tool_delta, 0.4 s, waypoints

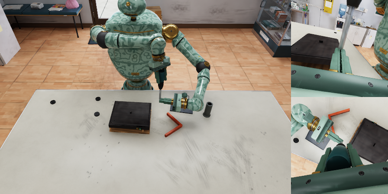R 88 707 908, 15 97 -21, -82 0 -58, 37. L 95 866 910, -98 1 19, 19 0 98, 2. Base. Camera 991, 0 68 74, 100 0 0

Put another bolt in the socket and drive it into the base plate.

R500500498500500500463 L502500500500501500499 B500500500
